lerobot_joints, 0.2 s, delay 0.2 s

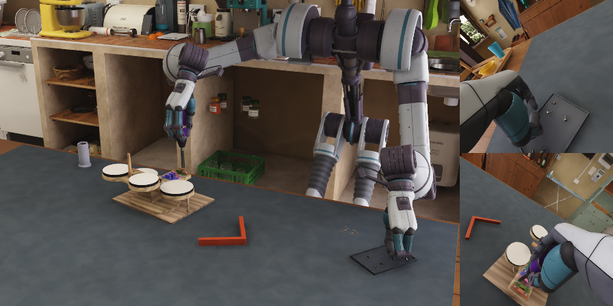R joints 51 69 -16 128 54 -80 44, 629 -372 976, 1 3 -100, 100 -5 0, 25, tips 21 35 153, 33 78 154, 8 82 154. L joints 46 13 0 108 -3 -90 28, 753 330 789, 4 -2 -100, -88 -47 -3, 0, tips 24 -45 133, 27 -72 135, 8 -54 93. Torso joints 420. Base. Camera 2017 472 1547, -84 -41 -37, -44 90 0
{"right_j1.pos": 51.2, "right_j2.pos": 68.7, "right_j3.pos": -15.7, "right_j4.pos": 127.5, "right_j5.pos": 53.9, "right_j6.pos": -80.3, "right_j7.pos": 44.3, "right_grip.pos": 21, "right_thumb_x.pos": 21.3, "right_thumb_y.pos": 35.0, "right_thumb_z.pos": 153.1, "right_index_x.pos": 33.3, "right_index_y.pos": 78.3, "right_index_z.pos": 154.0, "right_middle_x.pos": 8.3, "right_middle_y.pos": 81.6, "right_middle_z.pos": 153.7, "left_j1.pos": 45.8, "left_j2.pos": 13.0, "left_j3.pos": 0.0, "left_j4.pos": 107.6, "left_j5.pos": -3.4, "left_j6.pos": -89.7, "left_j7.pos": 28.0, "left_grip.pos": 0, "left_thumb_x.pos": 24.1, "left_thumb_y.pos": -44.9, "left_thumb_z.pos": 133.5, "left_index_x.pos": 27.0, "left_index_y.pos": -71.6, "left_index_z.pos": 135.2, "left_middle_x.pos": 8.4, "left_middle_y.pos": -54.3, "left_middle_z.pos": 92.7, "t1.pos": 420.4, "forward.pos": 0.0, "left.pos": 0.0, "turn_left.pos": 0.0}

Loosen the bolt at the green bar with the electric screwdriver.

{"right_j1.pos": 58.4, "right_j2.pos": 60.7, "right_j3.pos": -21.6, "right_j4.pos": 129.6, "right_j5.pos": 39.0, "right_j6.pos": -102.3, "right_j7.pos": 68.2, "right_grip.pos": 8, "right_thumb_x.pos": 22.6, "right_thumb_y.pos": 58.0, "right_thumb_z.pos": 146.0, "right_index_x.pos": 31.9, "right_index_y.pos": 68.2, "right_index_z.pos": 151.1, "right_middle_x.pos": 8.1, "right_middle_y.pos": 68.7, "right_middle_z.pos": 148.7, "left_j1.pos": 45.7, "left_j2.pos": 13.0, "left_j3.pos": 0.1, "left_j4.pos": 107.6, "left_j5.pos": -3.4, "left_j6.pos": -89.7, "left_j7.pos": 28.0, "left_grip.pos": 0, "left_thumb_x.pos": 24.2, "left_thumb_y.pos": -45.3, "left_thumb_z.pos": 133.1, "left_index_x.pos": 27.0, "left_index_y.pos": -71.0, "left_index_z.pos": 135.5, "left_middle_x.pos": 8.9, "left_middle_y.pos": -54.9, "left_middle_z.pos": 92.9, "t1.pos": 420.5, "forward.pos": -0.2, "left.pos": 0.0, "turn_left.pos": 0.0}
